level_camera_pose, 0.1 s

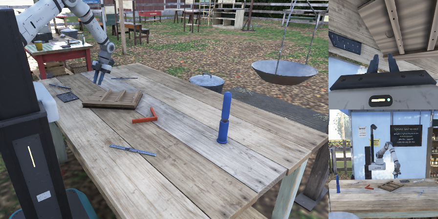R -412 462 1338, -31 90 -30, 90 18 -40, 25. Base. Camera 578, 0 44 90, 100 0 0
R397616585469590470590518460025 B500500500

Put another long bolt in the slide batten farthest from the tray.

R387617588461584462585518451025
